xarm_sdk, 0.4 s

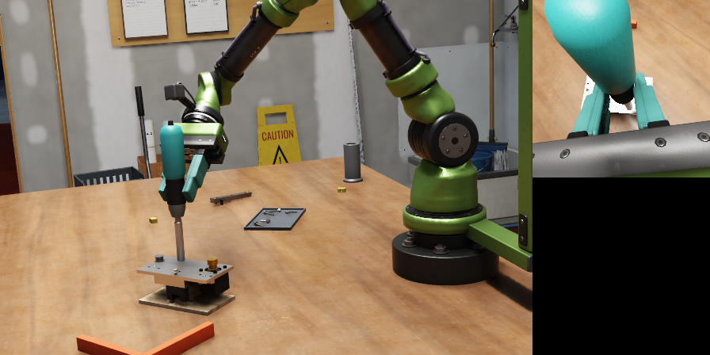R 416 -68 165, 43 64 -63, 83 -55 1, 30. Camera 561 1185 455, -22 -95 -22, -97 24 -7
arm.set_servo_cartesian([416.2, -67.6, 164.8, 178.9, -50.9, 57.4])
arm.set_gripper_position(270)

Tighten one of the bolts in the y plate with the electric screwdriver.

arm.set_servo_cartesian([415.4, -67.0, 157.7, 178.7, -50.2, 57.7])
arm.set_gripper_position(1)
